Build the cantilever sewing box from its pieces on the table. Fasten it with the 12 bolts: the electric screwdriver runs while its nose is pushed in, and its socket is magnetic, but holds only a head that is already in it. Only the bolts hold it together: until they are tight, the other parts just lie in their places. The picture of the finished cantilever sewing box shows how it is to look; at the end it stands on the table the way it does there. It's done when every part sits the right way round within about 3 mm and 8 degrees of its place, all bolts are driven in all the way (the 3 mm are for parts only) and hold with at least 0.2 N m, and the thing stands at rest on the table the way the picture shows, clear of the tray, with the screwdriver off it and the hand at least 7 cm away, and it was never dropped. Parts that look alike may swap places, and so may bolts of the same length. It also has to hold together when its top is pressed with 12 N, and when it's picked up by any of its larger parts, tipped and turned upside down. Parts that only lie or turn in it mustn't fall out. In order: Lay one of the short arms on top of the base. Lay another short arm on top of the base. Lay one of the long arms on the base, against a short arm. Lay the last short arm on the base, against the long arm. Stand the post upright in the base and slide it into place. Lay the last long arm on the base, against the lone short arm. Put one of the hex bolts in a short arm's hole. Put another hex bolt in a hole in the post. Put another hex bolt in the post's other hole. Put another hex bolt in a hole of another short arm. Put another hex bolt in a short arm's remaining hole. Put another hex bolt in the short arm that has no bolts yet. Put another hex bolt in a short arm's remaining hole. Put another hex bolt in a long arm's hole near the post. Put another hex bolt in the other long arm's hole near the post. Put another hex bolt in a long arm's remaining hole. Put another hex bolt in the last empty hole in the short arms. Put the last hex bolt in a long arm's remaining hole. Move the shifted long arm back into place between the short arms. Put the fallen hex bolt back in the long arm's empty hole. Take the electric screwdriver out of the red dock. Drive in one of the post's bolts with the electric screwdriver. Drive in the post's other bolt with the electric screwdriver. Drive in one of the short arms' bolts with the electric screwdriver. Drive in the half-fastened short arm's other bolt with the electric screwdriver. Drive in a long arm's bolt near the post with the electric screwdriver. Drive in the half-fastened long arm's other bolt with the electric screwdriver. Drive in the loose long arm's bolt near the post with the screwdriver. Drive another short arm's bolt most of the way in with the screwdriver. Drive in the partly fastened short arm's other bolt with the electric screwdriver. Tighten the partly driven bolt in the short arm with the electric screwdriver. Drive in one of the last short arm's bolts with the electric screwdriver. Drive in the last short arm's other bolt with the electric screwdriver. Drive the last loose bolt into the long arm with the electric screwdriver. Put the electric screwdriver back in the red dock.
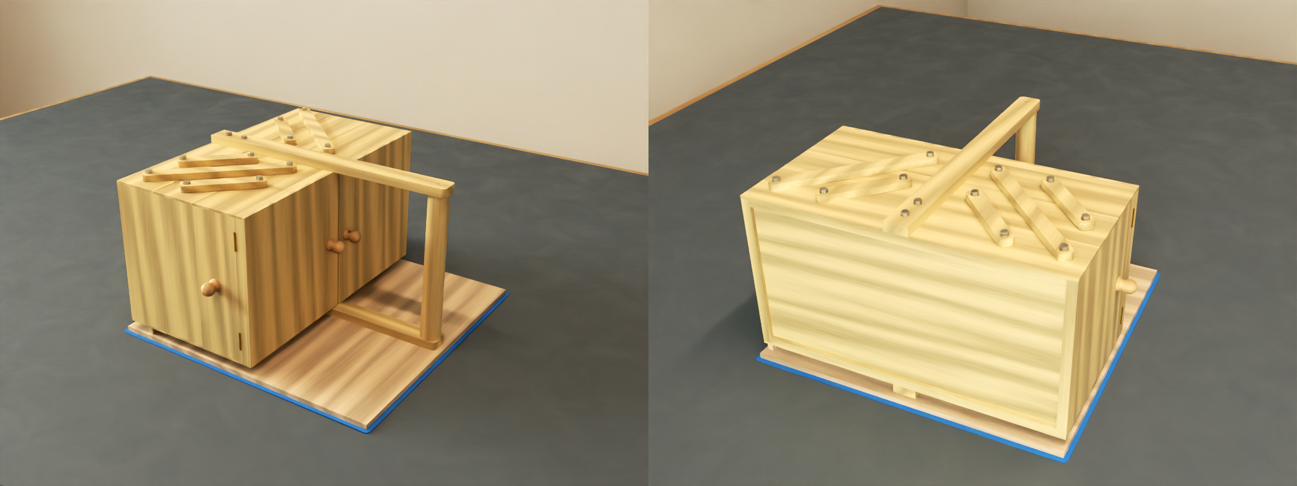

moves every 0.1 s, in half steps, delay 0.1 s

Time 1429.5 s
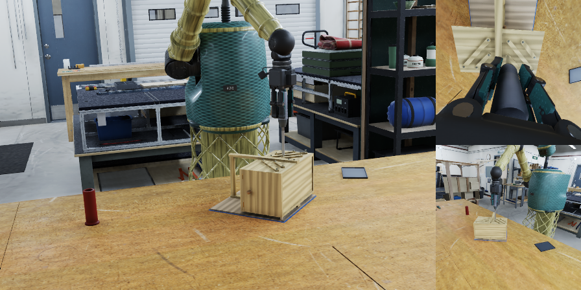C513 R553574692500600500571500571032e496451774

hold
R500506500
R500506500
R500508500
